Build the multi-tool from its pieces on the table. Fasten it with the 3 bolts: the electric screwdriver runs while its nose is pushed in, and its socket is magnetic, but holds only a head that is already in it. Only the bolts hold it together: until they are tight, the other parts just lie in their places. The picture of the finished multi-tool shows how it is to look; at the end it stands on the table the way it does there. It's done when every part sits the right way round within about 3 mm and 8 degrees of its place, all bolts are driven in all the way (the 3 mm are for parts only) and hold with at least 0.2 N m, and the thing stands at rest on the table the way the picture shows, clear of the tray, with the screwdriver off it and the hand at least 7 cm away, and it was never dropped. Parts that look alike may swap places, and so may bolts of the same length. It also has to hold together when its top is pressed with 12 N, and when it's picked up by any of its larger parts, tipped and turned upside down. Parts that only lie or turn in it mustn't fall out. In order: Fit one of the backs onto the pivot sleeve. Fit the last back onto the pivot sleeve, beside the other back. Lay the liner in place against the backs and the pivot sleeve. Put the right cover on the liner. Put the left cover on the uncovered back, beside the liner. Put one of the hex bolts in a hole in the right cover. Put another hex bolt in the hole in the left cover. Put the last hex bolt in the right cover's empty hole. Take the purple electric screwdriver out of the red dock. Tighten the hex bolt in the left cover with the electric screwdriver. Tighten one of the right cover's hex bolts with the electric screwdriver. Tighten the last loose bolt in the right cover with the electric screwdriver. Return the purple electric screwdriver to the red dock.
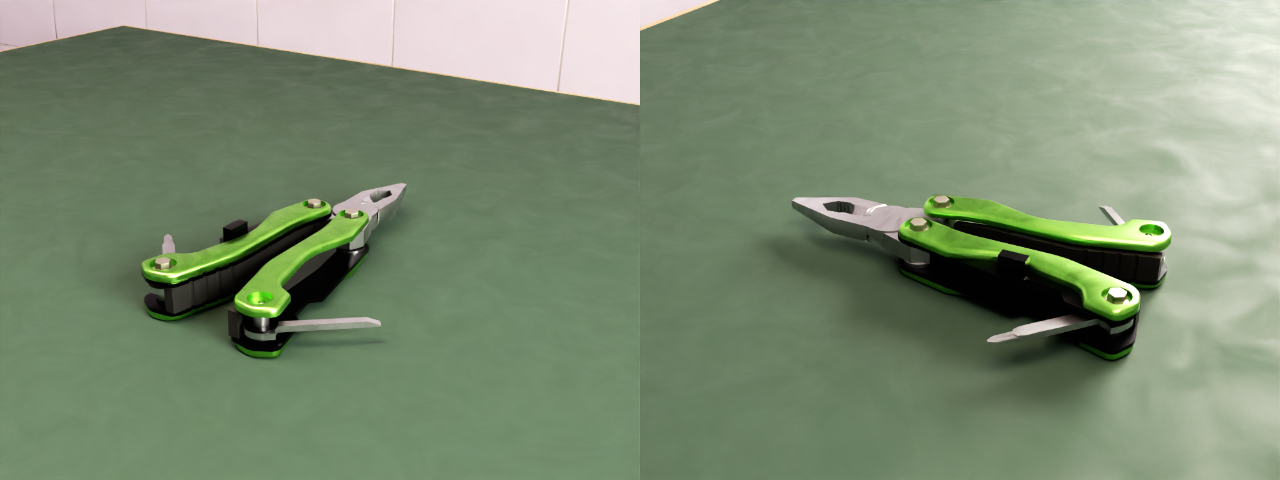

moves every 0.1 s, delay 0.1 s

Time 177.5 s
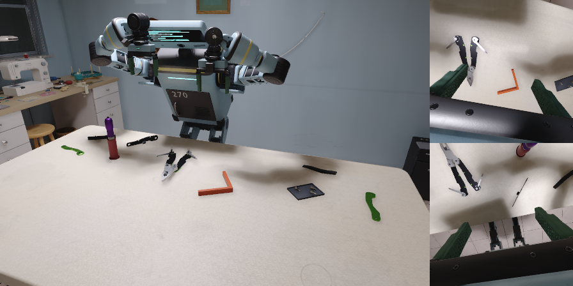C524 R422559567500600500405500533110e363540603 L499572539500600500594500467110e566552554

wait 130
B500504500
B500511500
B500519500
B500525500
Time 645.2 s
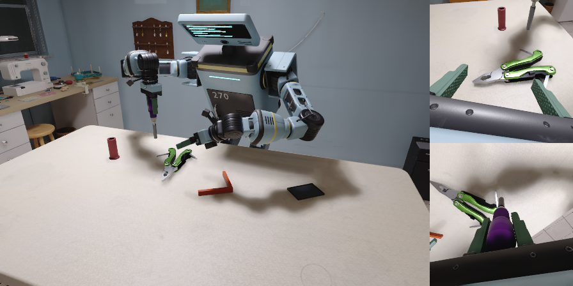C524 R426596548500600500444500583034e394559616 L474615502421549537552522582110e591595505

R448491498500522500500e494494516
R448490498500522500500
R449490499500520501500
R455492498499514501500
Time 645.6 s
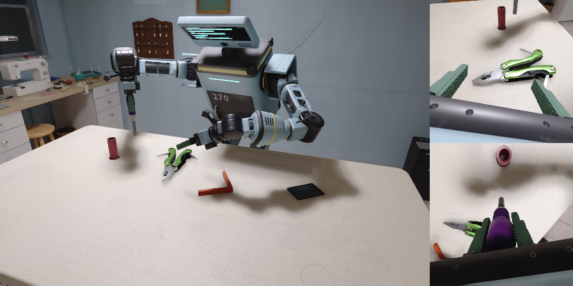C524 R404592548500600500474500596034e392557621 L474615502421549537552522582110e591596504

R459498498500508501500
R461500498
R466500499
R474501499
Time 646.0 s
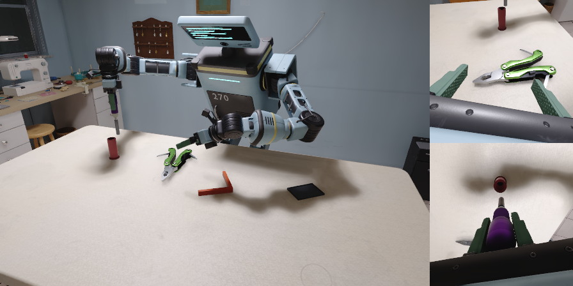C524 R387592547500600500481500598034e392557621 L474615502421549537552522582110e591596504

R483500499
R493500499
hold
hold
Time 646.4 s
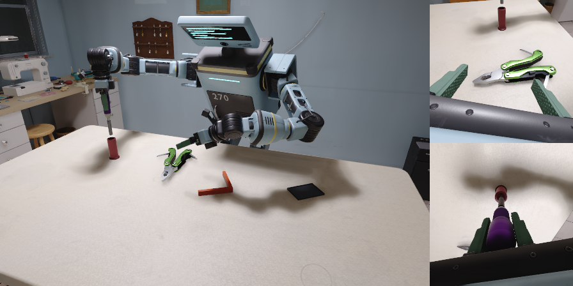C524 R382592547500600500480500598034e392557621 L474615502421549537552522582110e591596504

hold
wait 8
R500501500
R500508500
R500517499
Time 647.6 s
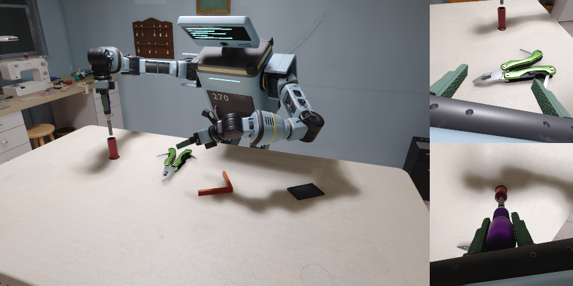C524 R382594547499600500480500598034e392558621 L474615502421549537552522582110e591596504

R500527500
R500533500e498512506
R501536501
R501534501
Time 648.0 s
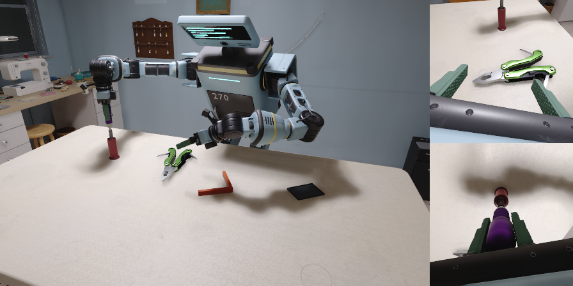C524 R382607547499600500480500598034e391563623 L474615502421549537552522582110e591596504

R500527501
R500517500
R500512500
R500510500
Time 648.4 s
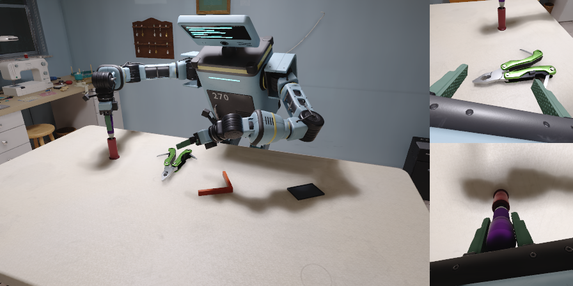C524 R382617547499600500480500598034e391567623 L474615502421549537553522582110e591596504

R500509500
R500507500
R501504500500500499500
R501501501500500499500
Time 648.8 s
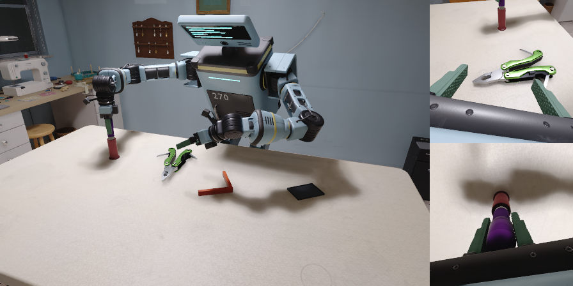C524 R382620547499600499481500598034e391569624 L474615502421549537553522582110e591596504

hold
hold
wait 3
R502501501501500499522
hold
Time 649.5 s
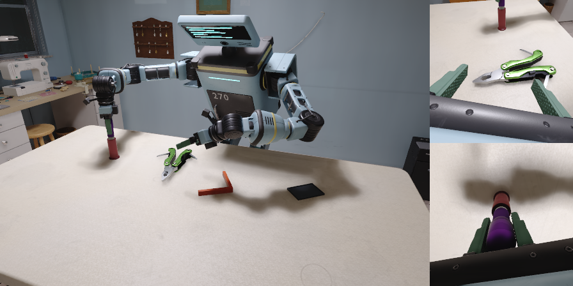C524 R382620547499600499481501598035e390569624 L474615502421549537552522582110e591596504

hold
R500500500500500500500
R500497500
R500491500
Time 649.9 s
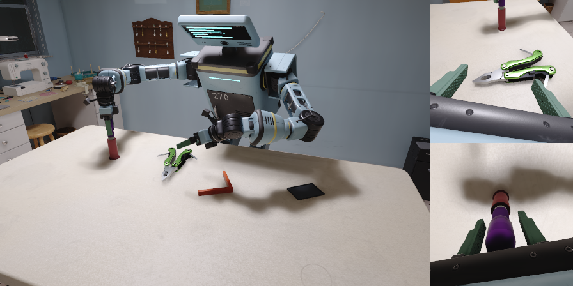C524 R382620547500600500480500598056e391569624 L474615502421549537552522582110e591596504

R500480500500500500507
R501469499
R501461500500500500505
R500459500
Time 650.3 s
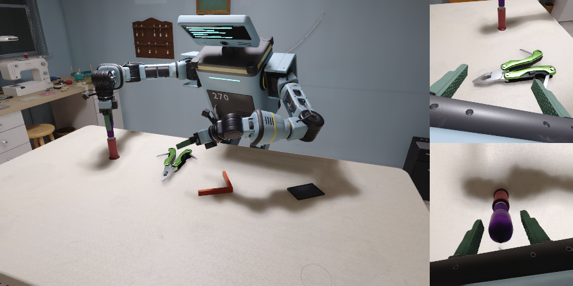C524 R383610547500600500480500598068e391564623 L474615502421549537552522582110e591596504

R499464500
R499476500
R500488499
R500495499
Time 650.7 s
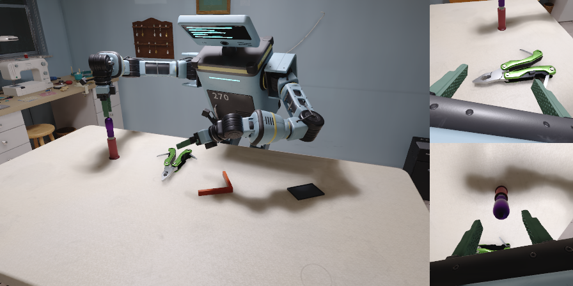C524 R382597547500600500481500598068e391559621 L474615502421549537552522582110e591596504

R500499500500500500505
hold
R500501500500500500497
Re500496501
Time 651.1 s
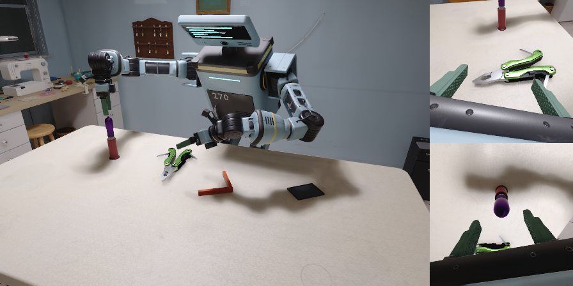C524 R382596547500600499481501598073e391559621 L474615502421549537553522582110e591596504

hold
hold
hold
hold
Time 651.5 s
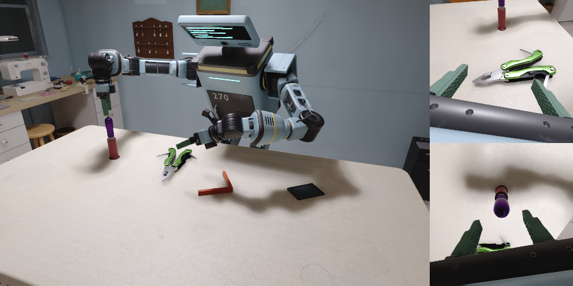C524 R382596547500600500481500598070e391558622 L474615502421549537552522582110e591596504

hold
hold
hold
hold
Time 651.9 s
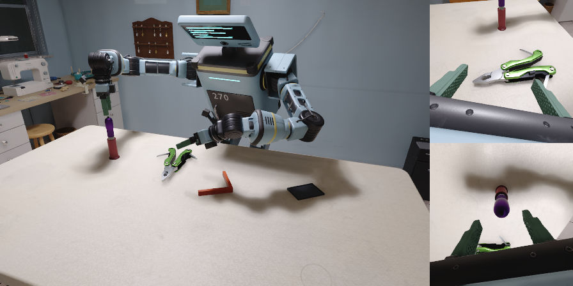C524 R382596547500600499481500598070e391558622 L474615502421549537552522582110e591596504

hold
hold
hold
hold
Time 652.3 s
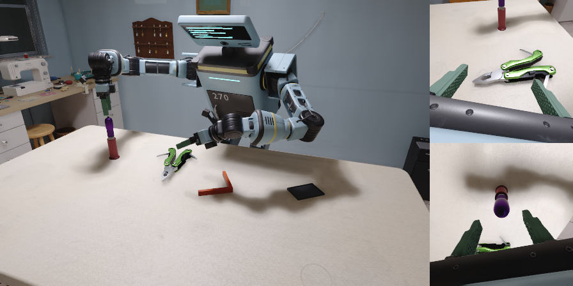C524 R382596547500600500481500598070e391558622 L474615502421549537552522582110e591596504

done
